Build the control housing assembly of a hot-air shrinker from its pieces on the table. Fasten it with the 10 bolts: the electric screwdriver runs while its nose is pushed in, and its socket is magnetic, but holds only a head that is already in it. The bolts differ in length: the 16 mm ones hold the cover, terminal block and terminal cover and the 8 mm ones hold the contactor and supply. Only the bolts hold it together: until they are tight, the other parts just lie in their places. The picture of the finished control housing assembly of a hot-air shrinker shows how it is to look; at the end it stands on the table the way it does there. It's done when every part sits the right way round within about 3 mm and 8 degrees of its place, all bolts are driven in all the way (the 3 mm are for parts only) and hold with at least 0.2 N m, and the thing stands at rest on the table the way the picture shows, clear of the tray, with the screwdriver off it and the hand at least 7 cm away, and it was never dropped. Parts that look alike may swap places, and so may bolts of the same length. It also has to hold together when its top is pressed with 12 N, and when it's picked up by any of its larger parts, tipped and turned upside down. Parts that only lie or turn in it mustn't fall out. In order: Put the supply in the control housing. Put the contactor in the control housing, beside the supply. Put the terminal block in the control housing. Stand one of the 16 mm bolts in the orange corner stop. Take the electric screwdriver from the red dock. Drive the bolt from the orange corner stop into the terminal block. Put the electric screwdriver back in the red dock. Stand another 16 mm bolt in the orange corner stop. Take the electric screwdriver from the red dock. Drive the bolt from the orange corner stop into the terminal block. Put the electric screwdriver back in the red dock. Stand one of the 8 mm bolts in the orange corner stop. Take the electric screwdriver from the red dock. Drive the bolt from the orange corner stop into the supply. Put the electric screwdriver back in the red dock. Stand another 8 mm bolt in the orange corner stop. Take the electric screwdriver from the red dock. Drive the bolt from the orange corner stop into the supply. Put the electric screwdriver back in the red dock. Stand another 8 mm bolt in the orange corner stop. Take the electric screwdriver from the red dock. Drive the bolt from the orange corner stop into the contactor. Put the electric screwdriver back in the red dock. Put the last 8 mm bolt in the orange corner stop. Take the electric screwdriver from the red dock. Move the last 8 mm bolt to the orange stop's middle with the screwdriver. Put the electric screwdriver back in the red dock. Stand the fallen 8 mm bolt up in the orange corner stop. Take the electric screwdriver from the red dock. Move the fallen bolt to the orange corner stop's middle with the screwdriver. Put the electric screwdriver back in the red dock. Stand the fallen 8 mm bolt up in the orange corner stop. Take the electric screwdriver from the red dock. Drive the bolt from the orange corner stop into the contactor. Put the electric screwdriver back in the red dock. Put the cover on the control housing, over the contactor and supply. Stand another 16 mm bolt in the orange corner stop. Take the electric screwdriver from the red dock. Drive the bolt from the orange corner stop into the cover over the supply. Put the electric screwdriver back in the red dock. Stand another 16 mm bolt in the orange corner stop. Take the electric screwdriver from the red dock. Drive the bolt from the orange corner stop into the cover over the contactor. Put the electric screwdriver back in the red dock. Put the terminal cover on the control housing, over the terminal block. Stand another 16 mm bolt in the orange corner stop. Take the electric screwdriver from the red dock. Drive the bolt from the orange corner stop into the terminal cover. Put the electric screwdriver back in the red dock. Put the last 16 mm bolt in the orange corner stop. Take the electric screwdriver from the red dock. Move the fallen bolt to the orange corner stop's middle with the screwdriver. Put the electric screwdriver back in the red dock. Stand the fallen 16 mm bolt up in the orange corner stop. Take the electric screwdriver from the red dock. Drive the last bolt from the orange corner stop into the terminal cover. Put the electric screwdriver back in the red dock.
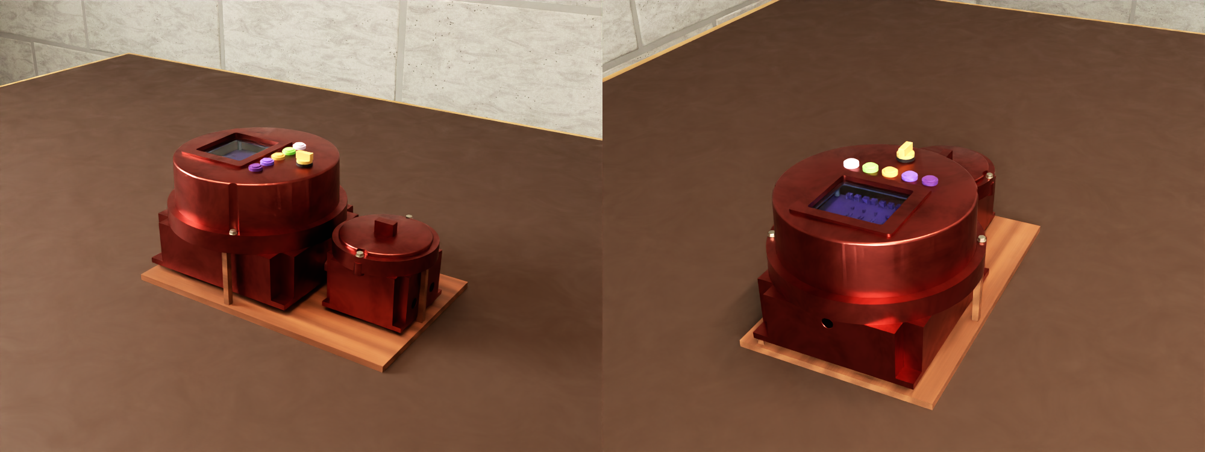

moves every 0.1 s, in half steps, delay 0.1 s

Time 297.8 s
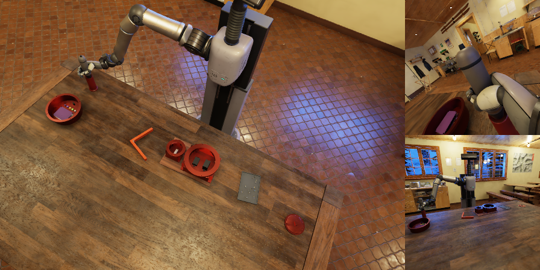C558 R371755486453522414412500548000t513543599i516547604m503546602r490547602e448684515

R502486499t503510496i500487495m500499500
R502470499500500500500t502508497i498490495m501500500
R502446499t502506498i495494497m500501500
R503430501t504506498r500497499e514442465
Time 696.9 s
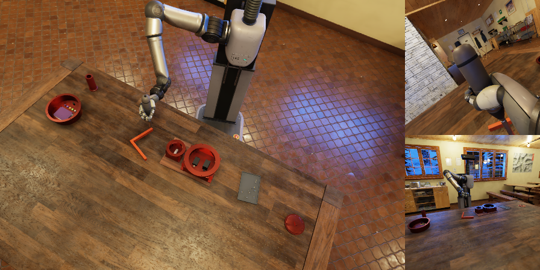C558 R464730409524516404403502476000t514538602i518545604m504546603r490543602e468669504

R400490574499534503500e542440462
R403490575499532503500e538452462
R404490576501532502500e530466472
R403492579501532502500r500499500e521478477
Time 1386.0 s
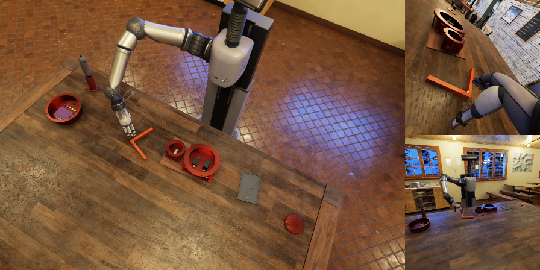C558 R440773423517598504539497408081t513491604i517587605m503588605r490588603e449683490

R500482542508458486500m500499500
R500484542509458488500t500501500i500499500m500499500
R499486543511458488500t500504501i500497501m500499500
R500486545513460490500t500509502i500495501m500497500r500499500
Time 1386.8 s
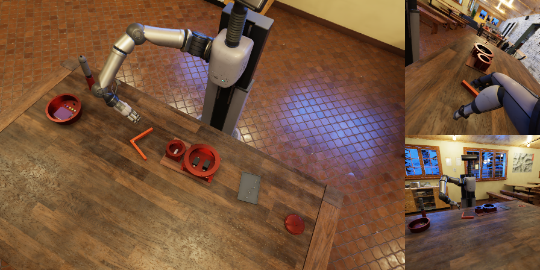C558 R439768440524593527579497438065t513504607i517579607m503583606r490586603e449686486

R499492543515458493500t500495499m500500499
R497492544515460493500t500504501i500503500m500498500r500499500
R496492543516460495500t500511502i500499500m500496500
R494492539514460496500t500511501i500497500r500499500
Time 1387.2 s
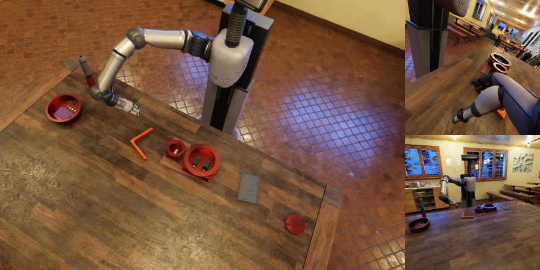C558 R439766448520589540592497460071t513499606i517582606m503583605r490585603e449687481

R492492536515458498500t500510501i500496501m500497500
R490492537515458498500t500505500m500498500r500498500
R487492536516458499500t500488498i501504499m500503500
R484490536516458499500i501506498m500503500
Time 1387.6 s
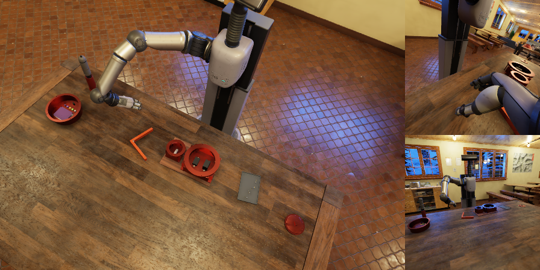C558 R437765455510585552599498485057t513509607i517578607m504580606r490584603e451688477

R482488535516458499500t500490498i500507498m500501499
R479488534517460501500t500502500i500502500m500498500
R477488531515460502500t500511501i500496501m500496500
R474490530515460505500t500513501i500493502m500496500r500499500
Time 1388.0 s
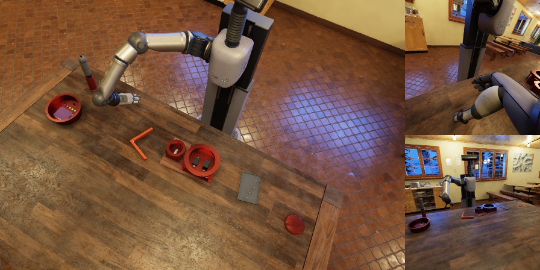C558 R433763462495579561599498510070t513500605i518584606m504581605r490583603e452687473

R470490528515458505500
R470490528515458505500t500503500r500498500
R467490527513458506500t500488498i500504498m500503500
R469492526514458508500i500506498
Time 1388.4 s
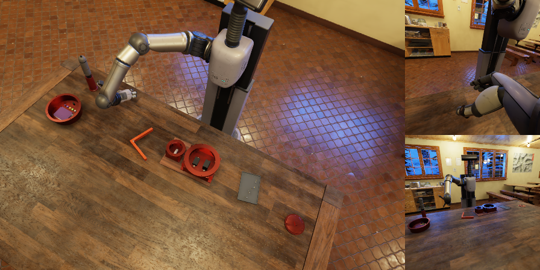C558 R426762467477573564594498535055t513510606i518578607m504577605r490582603e454686470

R466494526512458509500i500504498
R465494524512460509500i500503498
R466492526511460510500t500499500
R467492527512458511500i500503498
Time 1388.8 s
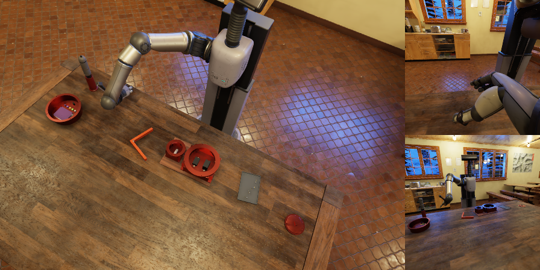C558 R419761471458566562582498558069t513498604i517579607m504580605r490581603e455683468

R469494529512458511500i500503498
R466494528510458513500t500503500i500507498m500499500
R467494530510460513500t500508501i500504499m500498500
R466494533508460514500t500512501i500501500m500496500
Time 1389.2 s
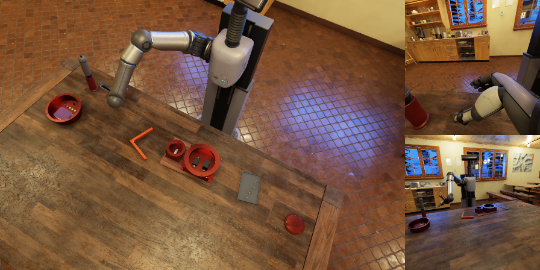C558 R413760476438559552564499577068t513500605i517581607m504580605r490581603e457680467

R466494533508460514500t500497500i501501499m500501500
R466494533507458515500i501502498
R468494532504458514500i500502498
R470494531504458514500i500503498
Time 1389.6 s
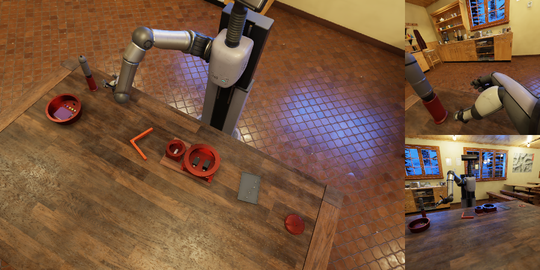C558 R406759482422550537542499591067t513500605i518580607m504580605r490581603e459676467

R470494531504460514500i500503498
R469494533502460515500i500503498
R467492534502460515500i500503498e502498499
R467492534501460516500i500503498
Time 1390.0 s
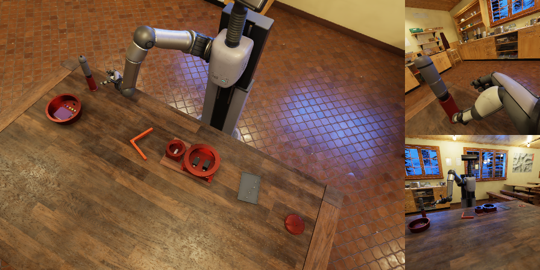C558 R399758487411542516518500598069t513498605i517579607m504581605r490581603e461674466

R469492533501458516500i500504498
R469492533500458514500
R469492533500458514500e483514515
R469492533498460515500
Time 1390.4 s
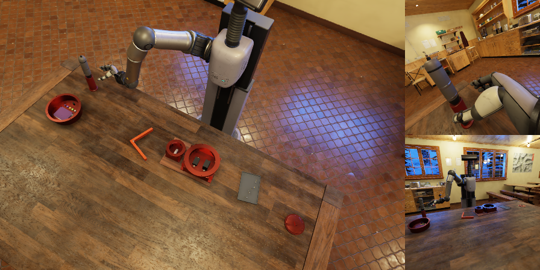C558 R393756493406533493492500600069t513498605i517579607m504581605r490581603e460675465

R471494532497462514500
R470494528496466512500
R478494521496472509500i501503498
R484494517497480507500i501503498
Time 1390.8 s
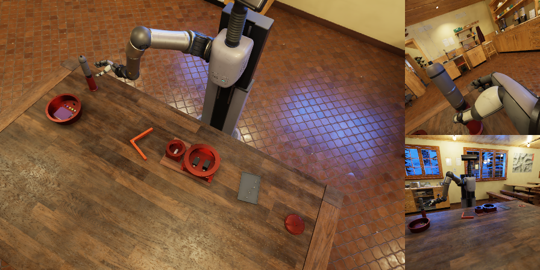C558 R387755498408525471470500595069t513498605i517579607m504581605r490581603e457678470

R492496510499488506500i500503498
R498498504499494503500i500504498
Ri500504498
R502498499i500504498
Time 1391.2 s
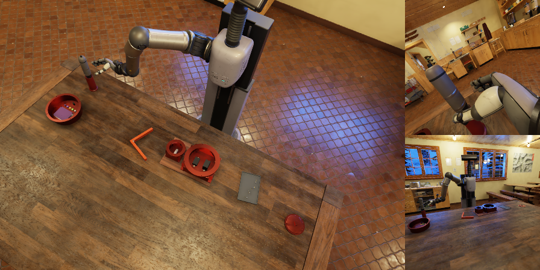C558 R386755499409522464463500593069t513498605i517579607m504581605r490581603e455680472

hold
Ri500503498
Ri500503498
Ri500503498
Ri501504498
Ri501504498
Ri501504498
Ri500504498
Ri500503498
Ri500503498
Ri500503498
Ri500504498
Ri500504498
Ri500504498
Ri500504498
R502498499i500504498
R492498495i500503498
R479498489503500501500i500503498
R462498481i500503498e497510502
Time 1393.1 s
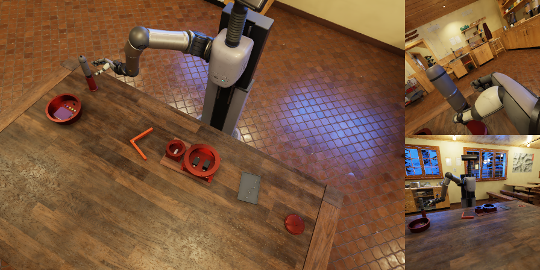C558 R385755499409522464463500593069t513498605i517579607m504581605r490581603e455680472

R450498472504500502500i501504498
R448498473i501504498
R450498477i501504498
R454498479i500504498
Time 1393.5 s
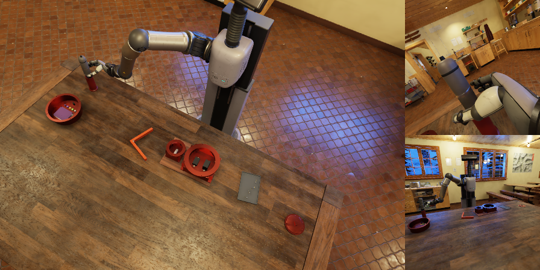C558 R376755495409522464463498593069t513498605i518579607m504581605r490581603e454682472

R457500480i500503498e492518505
R461498482i500503498
R468498487i500503498
R480496491i500504498
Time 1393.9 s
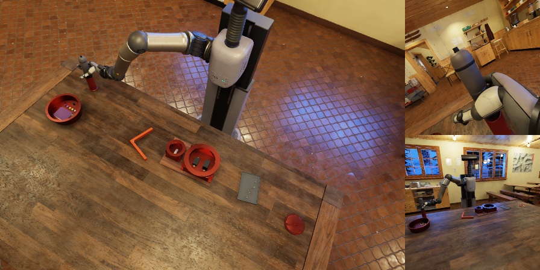C558 R368755492409522464463498593069t513498605i518579607m504581605r490581603e453685472

Ri500504498
Ri500504498
R502498499t500502500i500505498m500496500r500498500
Rt500511500i500497498m500488500r500490500
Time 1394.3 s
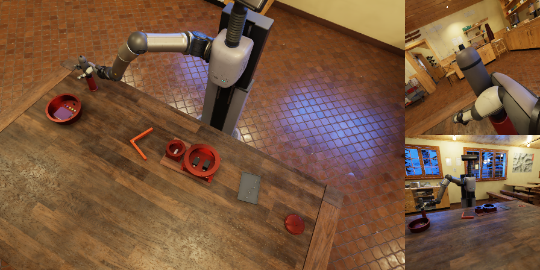C558 R366755491409522464463498593069t513498605i517579607m504581605r490581603e453686472

Ri500496498m500488500r500489500
Rt500509499m500495500r500490500
Rt500503500i500492499m500497500r500496500
Rt500502500i500495500
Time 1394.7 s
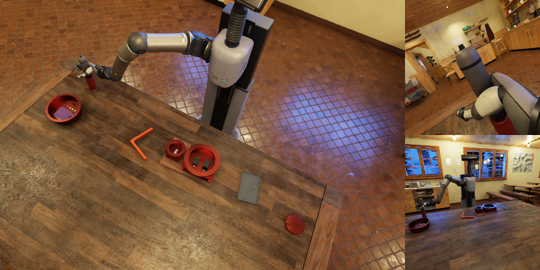C558 R366755491409522464463498593051t513509604i517575605m504570605r490570603e453686472

Ri500495500
Rt500505500i500499500
Rt500512499i500495500m500497500r500495500
Rt501521496i500489499m500493499
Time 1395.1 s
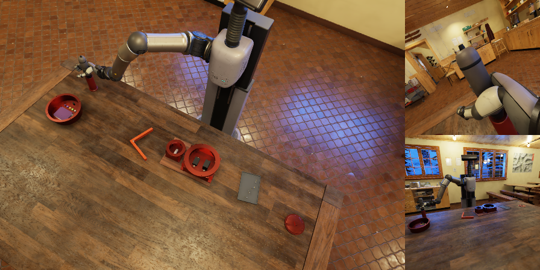C558 R366755491409522464463498593044t513512605i517570605m504568605r490569603e453686472

Rt502531491i500482497m500489498
Rt502525491i500483496m500488497
Rt499489503i500501501m500499501r499496500
Ri500507503m500502502r499496500
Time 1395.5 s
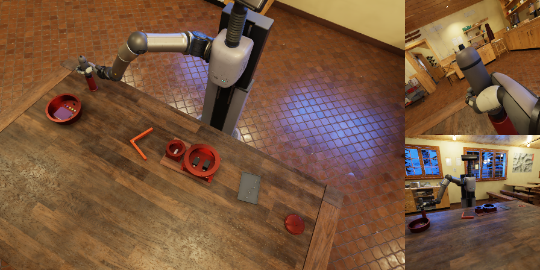C558 R366755491409522464463498593000t515541597i517551602m504556603r490564603e453686472

Rt498483506i500505503m500500502
Rt500498501m500499500r500495499
Rt501510498i500495499m500498499r500493500
Rt502520494i500490497m500495498
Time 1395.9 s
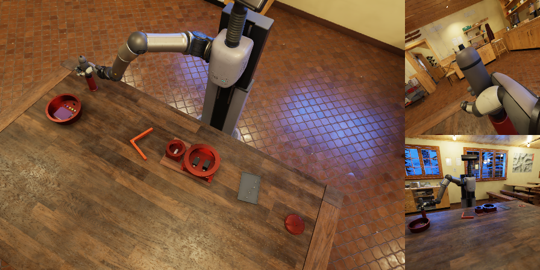C558 R366755491409522464463498593021t513524604i517557606m504558605r489559602e453686472

Rt503526489i500485495m500493498
Rt502521491m500493498
Rt501511495r500497500
Rt501509496i499490496m500497499
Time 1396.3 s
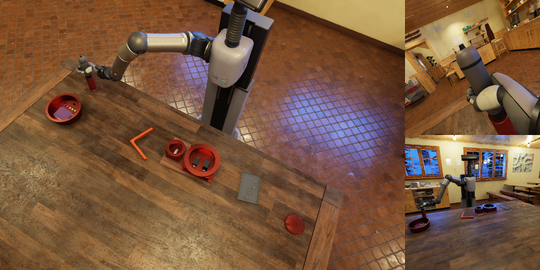C558 R366755491409522464463498593000t514543598i518549603m504551603r489554603e453686472

Ri499489495
Rt502512494i499486494m500496499r500497500
hold
Rt503513494m500496500r500497500
Ri501485494
Rm500497499
Rt503514493i501484494m500497499r500498499
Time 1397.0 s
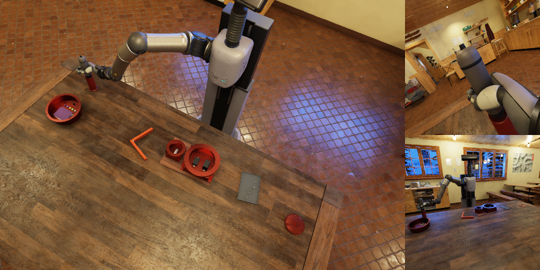C558 R366755491409522464463498593000t513544599i516549603m503547603r489549603e453686472

hold
Rt503515492i498485493m500497499
Rm500497499r500499500
Rt504516492
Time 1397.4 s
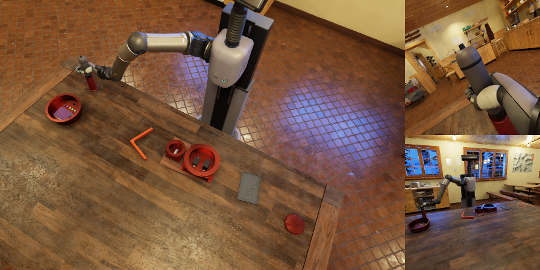C558 R366755490409522464463498593000t513544599i519546603m503545602r489547602e453686472

R501496502t505513493i503486494
R501486502t504510496i503488496m501499500
R504470502t504507498i502489496m501500500
R504446502t503505499i500491497
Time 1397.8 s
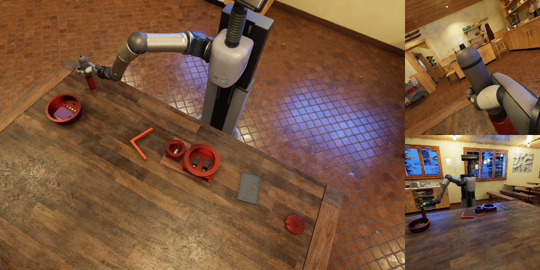C558 R366755491409522464463498593000t513544599i517547604m503545603r489546602e453686472

R506428501t503504499i500492497r500499500e518446503
R504416500m500501500r501498499
R502412499502500499500t502504499
R502414499t502503499i499493497e528442504
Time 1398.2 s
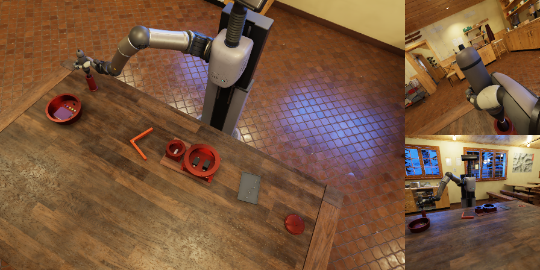C558 R366744491409522464463498593000t513542600i518548604m504546603r489546602e456677472

R503422501r500501500
R503436501t503503499
R501452502
R502472499
